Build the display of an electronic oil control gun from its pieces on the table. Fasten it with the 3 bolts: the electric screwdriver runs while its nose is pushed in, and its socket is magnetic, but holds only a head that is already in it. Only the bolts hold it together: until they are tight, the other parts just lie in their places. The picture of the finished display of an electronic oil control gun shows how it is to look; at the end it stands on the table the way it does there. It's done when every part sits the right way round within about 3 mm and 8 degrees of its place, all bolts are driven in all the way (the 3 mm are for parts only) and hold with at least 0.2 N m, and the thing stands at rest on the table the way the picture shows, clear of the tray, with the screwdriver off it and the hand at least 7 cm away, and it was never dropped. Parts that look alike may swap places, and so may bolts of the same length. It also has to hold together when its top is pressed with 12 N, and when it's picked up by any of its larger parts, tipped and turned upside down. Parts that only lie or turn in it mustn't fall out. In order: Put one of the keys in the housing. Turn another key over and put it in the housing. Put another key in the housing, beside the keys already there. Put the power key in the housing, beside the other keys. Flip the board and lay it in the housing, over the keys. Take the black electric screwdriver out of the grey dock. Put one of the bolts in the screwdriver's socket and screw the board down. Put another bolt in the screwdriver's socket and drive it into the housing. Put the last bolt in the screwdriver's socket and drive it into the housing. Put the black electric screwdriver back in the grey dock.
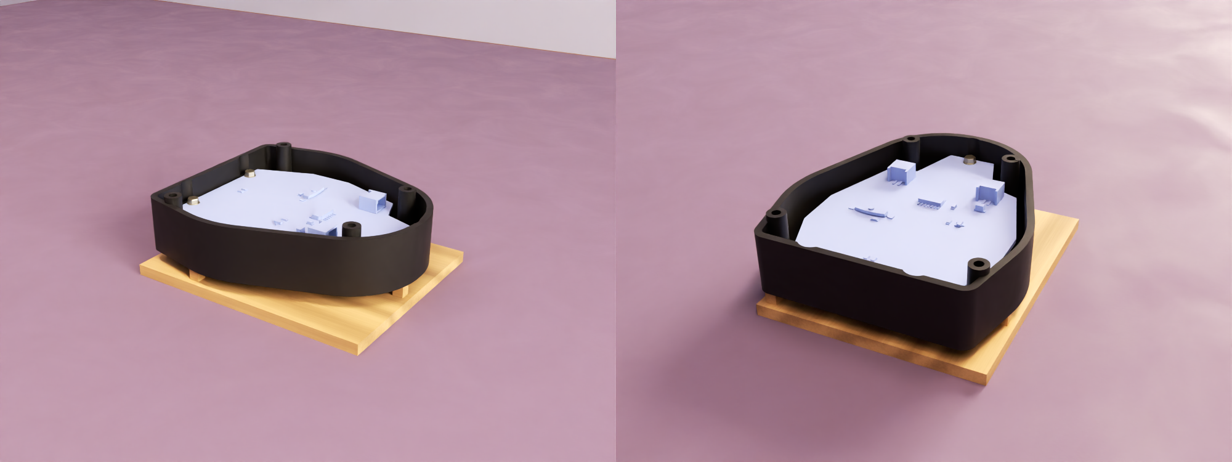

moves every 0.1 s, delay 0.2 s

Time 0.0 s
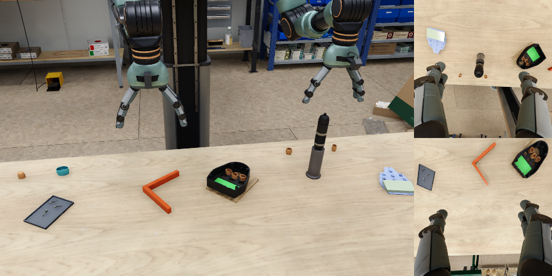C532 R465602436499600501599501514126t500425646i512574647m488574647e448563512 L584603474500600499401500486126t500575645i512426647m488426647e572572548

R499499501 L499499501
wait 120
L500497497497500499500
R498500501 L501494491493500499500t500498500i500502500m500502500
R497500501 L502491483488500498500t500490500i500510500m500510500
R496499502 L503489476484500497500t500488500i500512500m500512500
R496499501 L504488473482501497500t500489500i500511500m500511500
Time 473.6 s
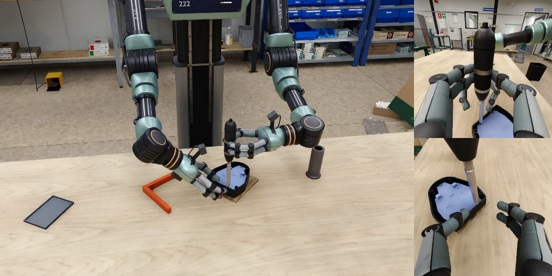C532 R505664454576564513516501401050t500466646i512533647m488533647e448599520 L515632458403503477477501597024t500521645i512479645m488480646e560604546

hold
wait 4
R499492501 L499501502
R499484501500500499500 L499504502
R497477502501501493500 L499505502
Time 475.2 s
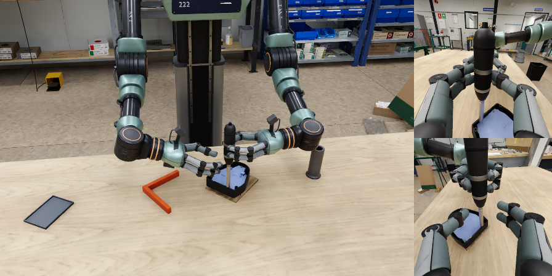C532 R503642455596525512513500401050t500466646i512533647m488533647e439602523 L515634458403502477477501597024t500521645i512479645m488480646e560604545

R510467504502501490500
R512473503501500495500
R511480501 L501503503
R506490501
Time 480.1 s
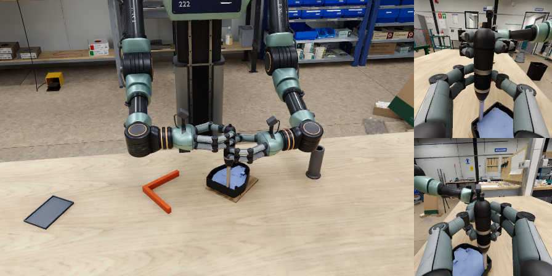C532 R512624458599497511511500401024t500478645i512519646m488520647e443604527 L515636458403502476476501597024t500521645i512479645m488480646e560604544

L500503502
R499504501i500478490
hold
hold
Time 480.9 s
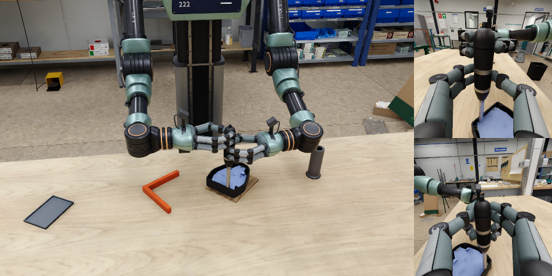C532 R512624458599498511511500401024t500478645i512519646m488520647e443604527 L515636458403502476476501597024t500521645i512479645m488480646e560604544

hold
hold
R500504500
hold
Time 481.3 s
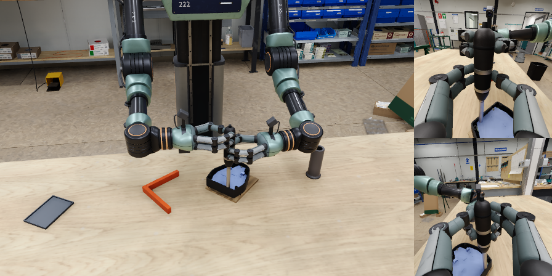C532 R512624458599498511511500401024t500478645i512519646m488520647e443604527 L515636458403502476476501597024t500521645i512479645m488480646e560604544

R499505501
R499504501 L500503502
hold
hold
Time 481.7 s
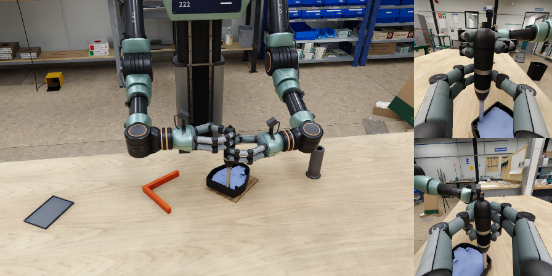C532 R512625458599498511511500401024t500478645i512519646m488520647e443604527 L515636458403503476476501597024t500521645i512479645m488480646e560604544

R499505501
hold
hold
R499504500t500528487i500476489 L500503502t500471486i500521492m500521492
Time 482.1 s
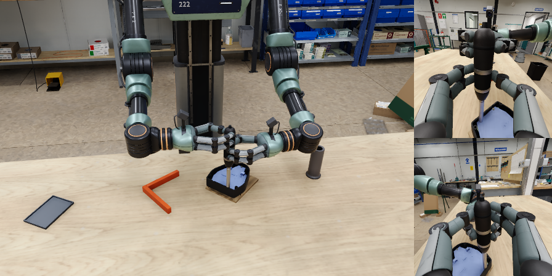C532 R512625458599498511511500401024t500478645i512519646m488520647e443604527 L515637458403502476476501597024t500521645i512479645m488480646e560604544

Ri500477490
hold
R500505500
hold
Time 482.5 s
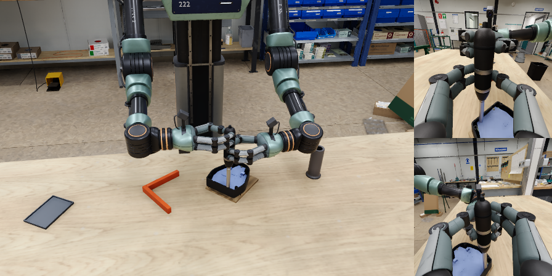C532 R512625458599498511511500401024t500479645i512520646m488520647e443604527 L515637458403502476476501597024t500521645i512480645m488480646e560603544

Lm500522492
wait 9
Ri500476490
hold
hold
hold
hold
hold
Rt500528487i500476489
R499504501 L500502502
R499501501 L500500502
R499499500 L500498502
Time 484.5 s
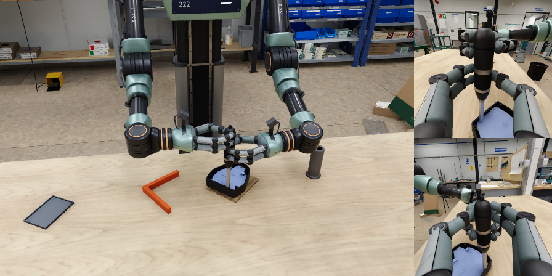C532 R512625458599498511511500401024t500478645i512520646m488520647e443603526 L515637458403502476476501597024t500521645i512480645m488480646e560603544

R499497501 L500495502
R499497502 L500495502
R499498502
Rt500516494i500487495m500486495
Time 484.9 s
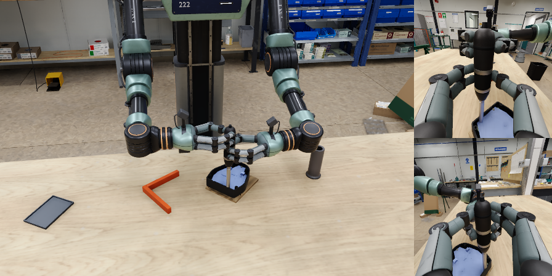C532 R512624457599498511511501401024t500478645i512520646m488520647e443604527 L515636458403503476476501597024t500521645i512480645m488480646e560604545

Rt500502500i500499500m500498500 L501498502
Rt500499500i500501500m500501500
Rt500498500i500503500m500503500
Rt500498500i500504500m500504500
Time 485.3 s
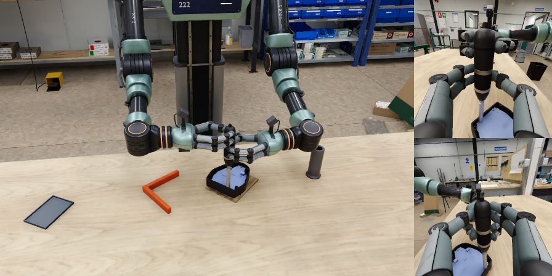C532 R512624458599498511511501401026t500477645i512520646m488520647e442604528 L515635458403503477477500597024t500521645i512480645m488480646e560604545

Rt500494500i500507500m500509500
Rt500488499i500511500m500512499
R500499501t500490499
Rt500495500
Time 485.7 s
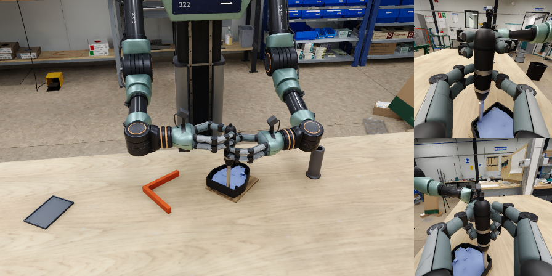C532 R511624458599498511511501401034t500473646i512524647m488525647e442604528 L515635458403503477477501597024t500521645i512480645m488480646e560604545

Ri500503500m500502500
R496499501
R488499501t500501500
R478500500 L499498501
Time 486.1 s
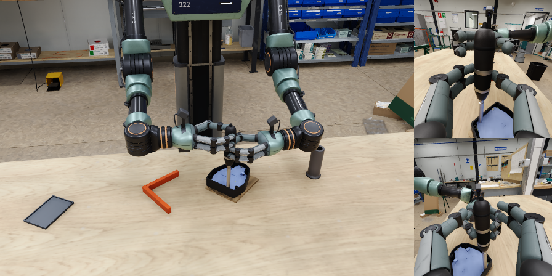C532 R511624457599498511511501401052t500464645i512533647m488534646e442604527 L515635458403503477477501597024t500521645i512480645m488480646e560604545

R470500499
R462499497
R453499496
R450499495
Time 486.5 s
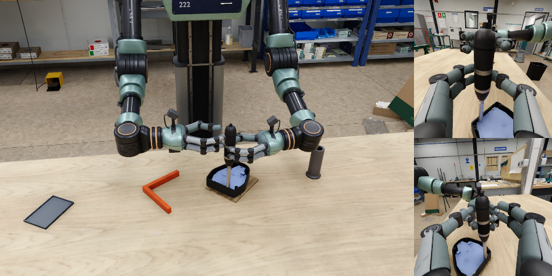C532 R503624457599499511511501401052t500465645i512534647m488534647e437604527 L515635458403503477477501597024t500521645i512480645m488480646e560604545

R451500496
R458500497
R470500499
R483499500
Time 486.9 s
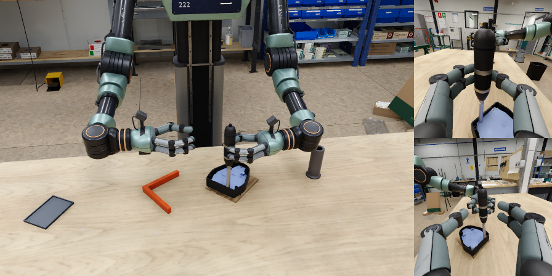C532 R483624454599498511511501401052t500465645i512534647m488534647e425602525 L515635458403503477477501597024t500521645i512480645m488480646e560604545

R493499501
hold
hold
Li500521492
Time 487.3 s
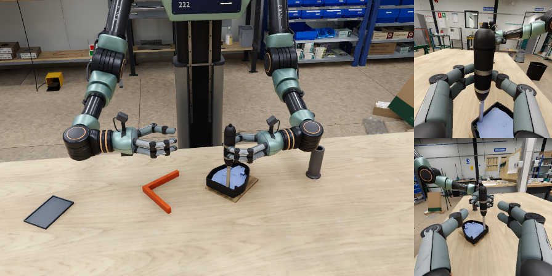C532 R474624454599498511511501401052t500465645i512534647m488534647e420600523 L515635458403503477477501597024t500521645i512480645m488480646e560604545

hold
L500498503499500500500
L498499506496500498500
L497499510493500497500
L496499512492500496500
L496499513491500496500
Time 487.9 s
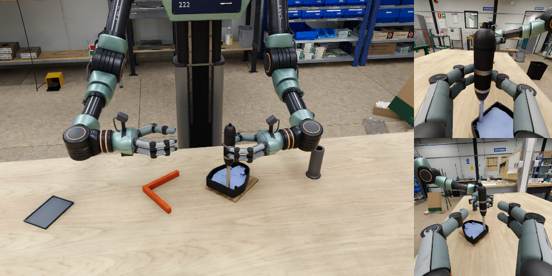C532 R474624454599498511511501401052t500465645i512534647m488534647e420600523 L515635459403503477477503597024t500521645i512479645m488480646e560605547

L495500514490500496500
L495501513490501496500
L495502513490501496500
L495503513490500496500
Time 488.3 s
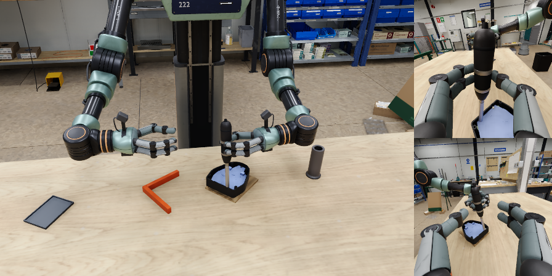C532 R474624454599498511511501401052t500465645i512534647m488534647e420600523 L513636464403506476477517596024t500521645i512479645m488480646e558608553

L495504514490500496500
L495504513491500495500
L496504511492500496500
L497502508493500497500
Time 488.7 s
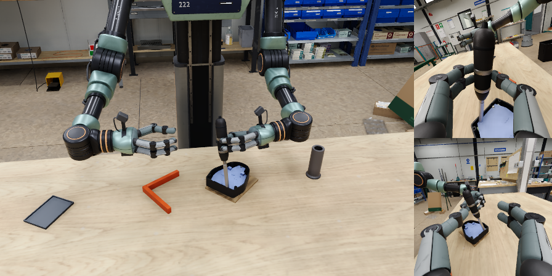C532 R474624454599498511511501401052t500465645i512534647m488534647e420600523 L510637469403508475479533592024t500521645i512479645m488480646e556610559

L498498505
L499494503
L500491501
L500492502
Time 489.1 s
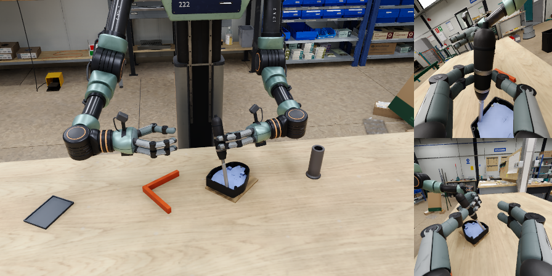C532 R474624454599498511511501401052t500465645i512534647m488534647e420600523 L509638473404511474481542589024t500521645i512479645m488480646e554611564

hold
hold
hold
L500498500
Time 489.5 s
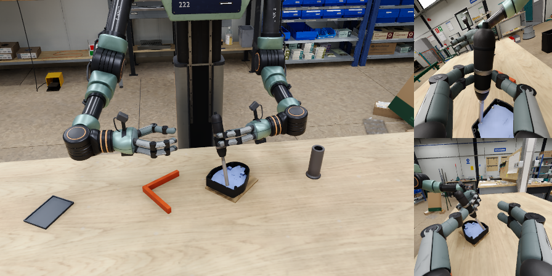C532 R474624454599498511511501401052t500465645i512534647m488534647e420600523 L509636473404511474481542589024t500521645i512479645m488480646e554611565

hold
hold
hold
hold
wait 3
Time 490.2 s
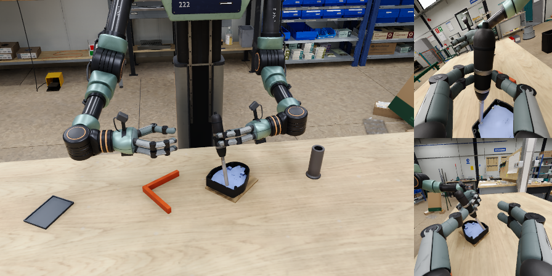C532 R474624454599498511511501401052t500465645i512534647m488534647e420600523 L509636473404510474481542589024t500521645i512479645m488480646e554611564

hold
hold
hold
hold
hold
hold
hold
hold
hold
hold
hold
Lm500523491
hold
hold
hold
hold
hold
hold
hold
hold
hold
hold
hold
Lt500472487
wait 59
L500496502
L500488502
L500479501502500501500
L504474492509500504500
L508473482516500507500
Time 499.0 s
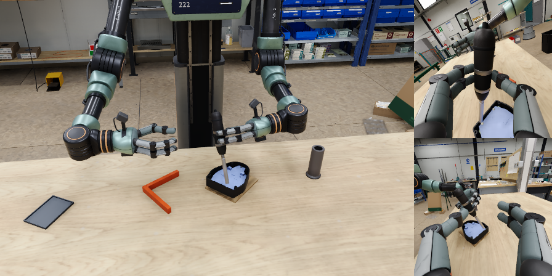C532 R474624454599498511511501401052t500465645i512534647m488534647e420600523 L509633473404510474481542589024t500521645i512479645m488480646e554611565

L512473475519500509500
L516474476520500509500
L521477484517498508500
L526483494512497506500
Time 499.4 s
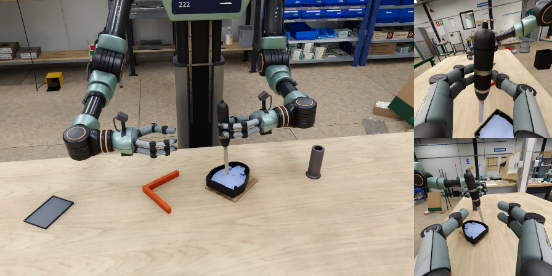C532 R474624454599498511511501401052t500465645i512534647m488534647e420600523 L512622464403506476478517596024t500521645i512479645m488480646e556610558

L536489506506495503500
L544492515502494501500
L548495520500493501500
L549495520499493500500
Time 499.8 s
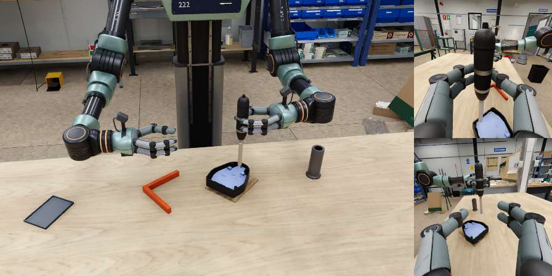C532 R474624454599498511511501401052t500465645i512534647m488534647e420600523 L525616463404504472472501596024t500521645i512479645m488480646e565608556

L549495521499493500500
L548495522500493500500
L549495523500493500500
L549494522499494500500
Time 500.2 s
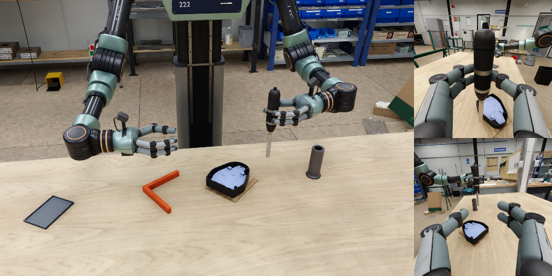C532 R474624454599498511511501401052t500465645i512534647m488534647e420600523 L547614471408503462462501592024t500521645i512479645m488480646e582607569

L548494522499494501500
L548494522500493501500
L546494521500493500500
L541494518500494500500
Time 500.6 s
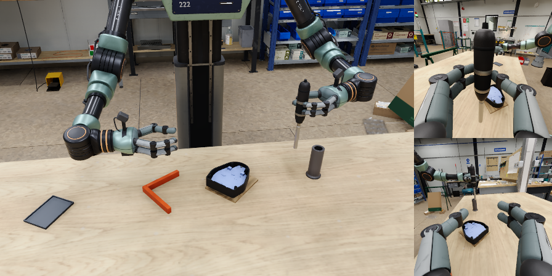C532 R474624454599498511511501401052t500465645i512534647m488534647e420600523 L568612480412503453453501588024t500521645i512479645m488480646e600599583

L530496513500495500500
L519498508
L508498504499499500500
hold
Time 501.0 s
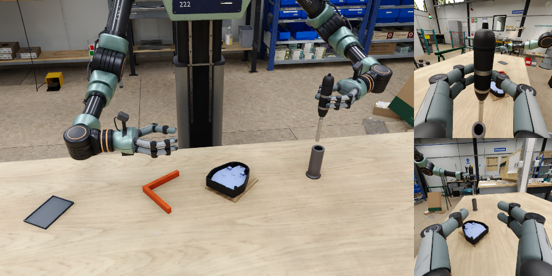C532 R474624454599498511511501401052t500465645i512534647m488534647e420600523 L584611487416504446446501584024t500521645i512479645m488480646e613587592

L499499501
hold
hold
hold
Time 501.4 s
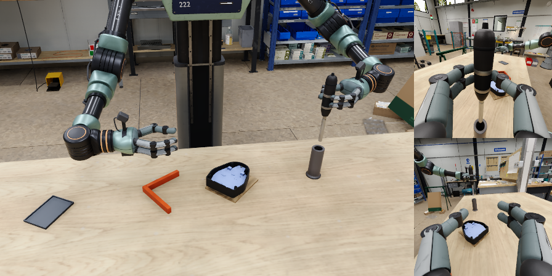C532 R474624454599498511511501401052t500465645i512534647m488534647e420600523 L586611487416503445445501584024t500521645i512479645m488480646e614586592

hold
hold
hold
hold
hold
hold
Lm500523490
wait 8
L500506500
L500515499501500501500
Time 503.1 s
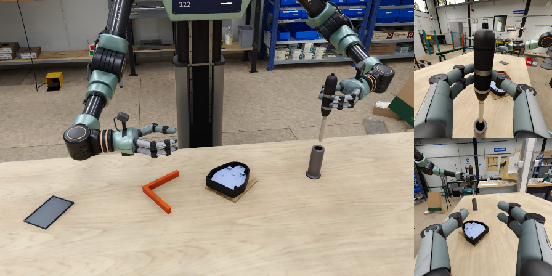C532 R474624454599498511511501401052t500465645i512534647m488534647e420600523 L586611487416503445445501584024t500521645i512479645m488480646e614586592

L500521500
L499523501
L499525501
L499527501
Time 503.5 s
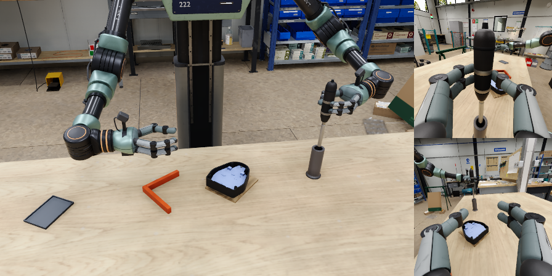C532 R474624454599498511511501401052t500465645i512534647m488534647e420600523 L586617486416503445445500584024t500521645i512479645m488480646e610590590

L500531502
L499533503
L498529503
L498521501
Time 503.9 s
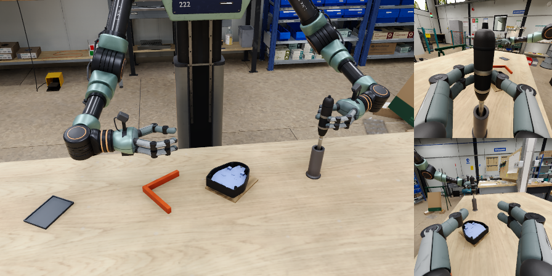C532 R474624454599498511511501401052t500465645i512534647m488534647e420600523 L586629487416503445445500584024t500521645i512480645m488480646e604596585

L499515501
L499510500m500523491
L500505500
hold
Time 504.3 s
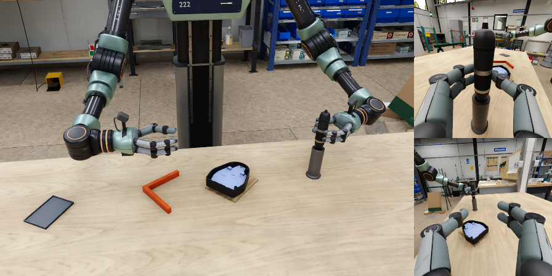C532 R474624454599498511511501401052t500465645i512534647m488534647e420600523 L586640487416503445445500584024t500521645i512480645m488480646e599600579

hold
hold
hold
Lt500480492i500515495m500517494
L499499501t500494498i500505499m500505499
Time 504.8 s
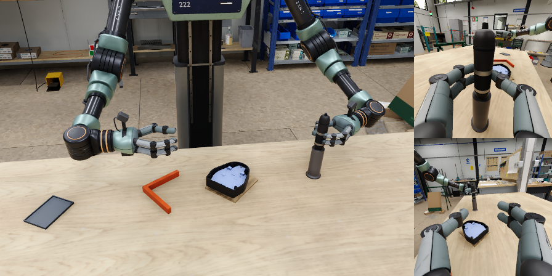C532 R474624454599498511511501401052t500465645i512534647m488534647e420600523 L586642487416503445445500584024t500520645i512480645m488480646e598600577

Lt500501500i500499500m500499500
Lt500502500i500498500m500498500
Lt500503500i500497500m500497500
Lt500504500i500496500m500496500
Lt500514500i500487501m500487500
Lt500514500i500487501m500486500
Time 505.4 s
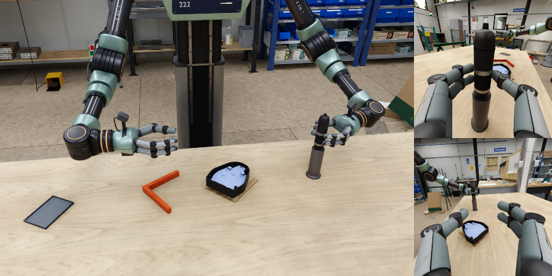C532 R474624454599498511511501401052t500465645i512534647m488534647e420600523 L586642487416503445445500584030t500524645i512477646m488477647e598600577

hold
Li500495500
hold
Lt500501500
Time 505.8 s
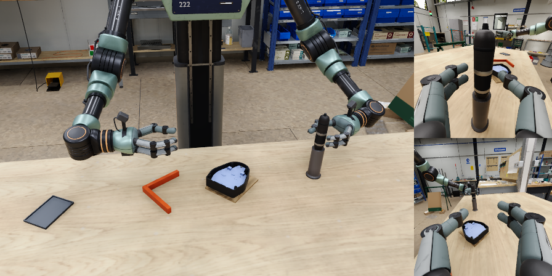C532 R474624454599498511511501401052t500465645i512534647m488534647e420600523 L586642487416503445445500584056t500537645i512465647m488464647e598600577

L500499501i500499500
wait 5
L501499502t500503500i500497500m500497500
L507499506
L514499511t500505500i500495500m500495500
L522498516t500506500i500494500m500494500
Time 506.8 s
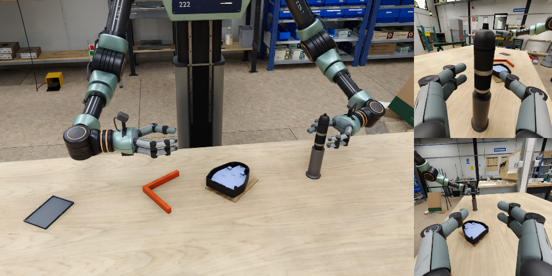C532 R474624454599498511511501401052t500465645i512534647m488534647e420600523 L586642487416503445445500584060t500539645i512462647m488462647e599600577

L525497518
L520498515t500505500i500494500m500494500
L513499509m500496500
L505499504
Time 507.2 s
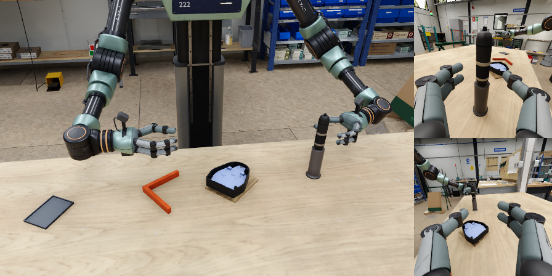C532 R474624454599498511511501401052t500465645i512534647m488534647e420600523 L595641493416503445445500584072t500545645i512456647m488456647e603597578

hold
Lt500501500
hold
hold
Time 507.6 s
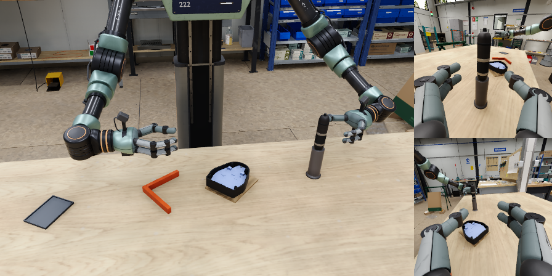C532 R474624454599498511511501401052t500465645i512534647m488534647e420600523 L598641495416503445445500584079t500548645i512452647m488452647e604596578

hold
hold
hold
hold
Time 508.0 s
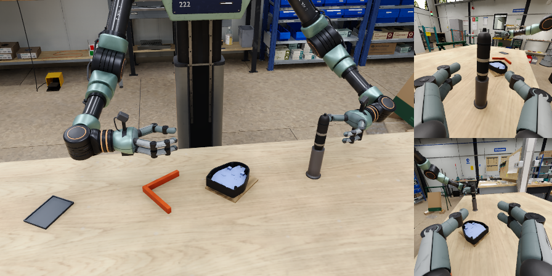C532 R474624454599498511511501401052t500465645i512534647m488534647e420600523 L598641495416503445445500584080t500549645i512452647m488452647e604596578

hold
hold
hold
hold
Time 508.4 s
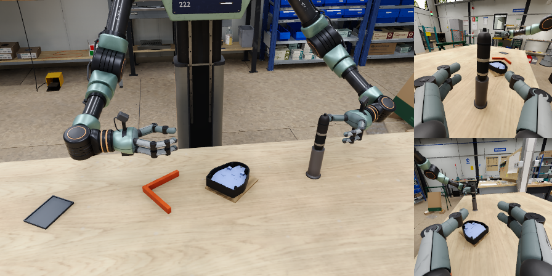C532 R474624454599498511511501401052t500465645i512534647m488534647e420600523 L598641495416503445445500584080t500549645i512452647m488452647e604596578

done
